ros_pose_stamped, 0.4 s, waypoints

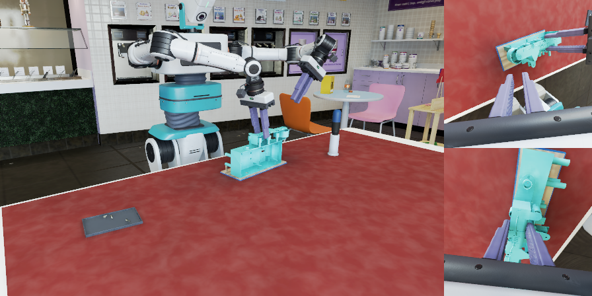R 482 56 150, -3 26 -97, -99 -13 0, 33. L 449 268 260, -8 -54 -84, 2 -84 54, 18. Base. Camera 1365 -744 462, -78 54 -30, 57 82 -1
right_pose: {position: {x: 0.4816, y: 0.0561, z: 0.1498}, orientation: {x: -0.744, y: 0.655, z: 0.098, w: 0.085}}
right_gripper: {position: 0.0329}
left_pose: {position: {x: 0.4491, y: 0.2677, z: 0.2603}, orientation: {x: 0.959, y: 0.000, z: -0.041, w: 0.279}}
left_gripper: {position: 0.0178}
base: {forward: 0.0000, left: 0.0000, turn_left: 0.000}

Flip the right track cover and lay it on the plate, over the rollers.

right_pose: {position: {x: 0.4816, y: 0.0561, z: 0.1438}, orientation: {x: -0.744, y: 0.655, z: 0.095, w: 0.091}}
right_gripper: {position: 0.0000}
left_pose: {position: {x: 0.4500, y: 0.2677, z: 0.2594}, orientation: {x: 0.959, y: 0.000, z: -0.041, w: 0.279}}
base: {forward: 0.0000, left: 0.0001, turn_left: 0.000}
